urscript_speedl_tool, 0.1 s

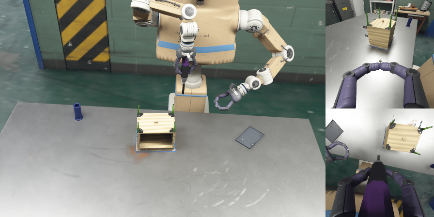R 133 1026 1426, -2 100 4, -99 -1 -14, 26, tips 0 -25 146, 0 17 146. L 320 1262 1442, -82 45 -36, -42 -5 91, 0, tips 0 8 129, 0 -5 130. Base. Camera 1416, 2 66 75, 100 -3 0

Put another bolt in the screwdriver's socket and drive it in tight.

speedl(in_tool([-0.010, -0.078, -0.008, 0.00, 0.00, 0.00]), a=5) # right
rq_move(233) # right
set_thumb([0.000, 0.000, 0.000]) # right
set_index([0.000, 0.000, 0.000]) # right
speedl(in_tool([0.132, 0.108, 0.129, -0.09, 0.78, 0.10]), a=5) # left
rq_move(255) # left
set_thumb([0.000, 0.000, 0.000]) # left
set_index([0.000, 0.000, 0.000]) # left
set_base([0.000, 0.000, 0.00])
